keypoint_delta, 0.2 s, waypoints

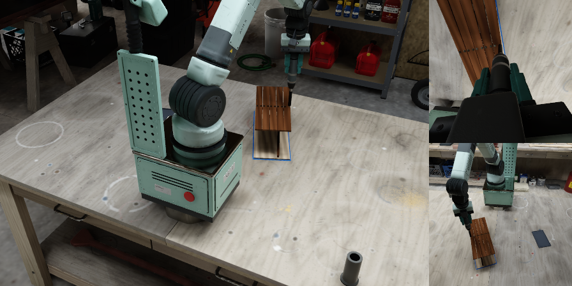R 267 722 1452, 1 100 0, 100 -1 -8, 31. Camera 1003, -1 58 81, 100 1 0

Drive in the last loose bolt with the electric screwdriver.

R500499500510501499490501501
